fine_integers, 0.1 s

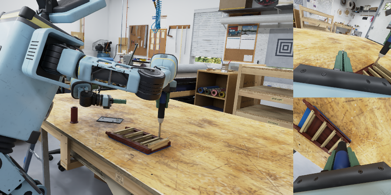R 526 -333 192, 0 0 -100, 87 -49 0, 32. L 523 -42 152, 87 -49 -7, -49 -87 2, 2. Base. Camera -310 -1119 447, 67 72 -19, 74 -67 6
52578,-33251,19212,-27128,-15804,62,3199,52301,-4190,15205,19975,-5102,18606,218,0,0,0

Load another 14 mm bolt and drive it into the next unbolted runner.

52581,-33248,18813,-27123,-15820,105,6,52339,-4210,15204,19978,-5103,18604,351,0,10,1
